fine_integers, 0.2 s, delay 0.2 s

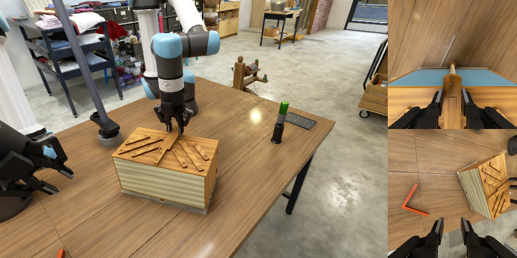R 432 -286 292, 1 41 -91, 0 91 41, 33. L 369 88 198, -1 0 -100, 90 45 -1, 31. Camera 854 -306 619, -58 58 -57, 72 70 -3
43237,-28560,29192,10,30664,6495,3254,36867,8782,19766,-16496,-26634,30,3112

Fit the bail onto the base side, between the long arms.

43240,-28566,29188,11,30663,6498,3254,36861,8788,19696,-16521,-26673,145,4638
